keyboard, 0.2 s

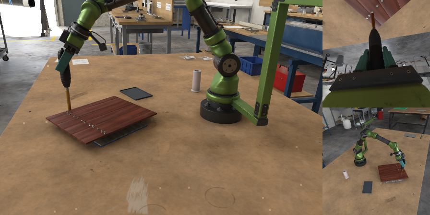R -335 240 894, -53 84 -11, 23 2 -97, 38. Camera 459, 1 40 92, 100 -2 0

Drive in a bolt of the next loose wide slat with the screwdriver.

> d22 f1 s20 x38
